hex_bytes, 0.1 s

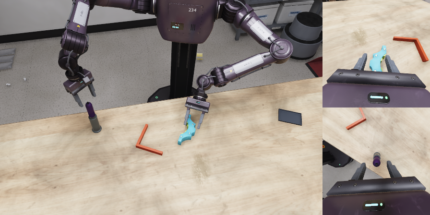R -320 872 735, 14 98 -11, -63 0 -77, 62. L 145 1036 714, -28 56 -78, -94 0 34, 54. Base. Camera 1108, 0 79 62, 100 0 0

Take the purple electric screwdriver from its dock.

7FC7FD80D8008008006F1800800800800800800822800800800
